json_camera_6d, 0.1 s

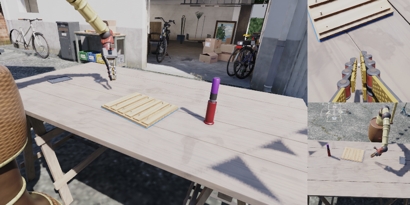R -249 -156 1156, 18 98 -11, -86 10 -49, 6. Base. Camera 437, 4 -91 -41
{"arm": {"position": [-0.249, -0.156, 1.156], "rotation": [0.469, -0.179, -0.865, -0.865, 0.105, -0.491], "gripper": 0.006}, "base": [0.000, 0.000, 0.000]}

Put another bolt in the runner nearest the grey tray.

{"arm": {"position": [-0.203, -0.145, 1.144], "rotation": [0.427, -0.246, -0.870, -0.884, 0.090, -0.459], "gripper": 0.002}, "base": [0.000, 0.000, 0.000]}
